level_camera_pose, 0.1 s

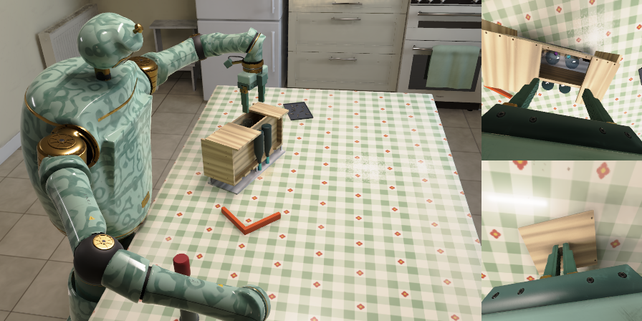R -16 942 635, 0 100 0, 13 0 -99, 7. L 15 725 1489, 0 100 0, 57 0 82, 84. Base. Camera 1723, -2 54 84, 100 4 0
R496736409500600500513500401007 L504681622500600500557500582084 B500500500

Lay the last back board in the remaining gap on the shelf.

R496735409500600500513500401004
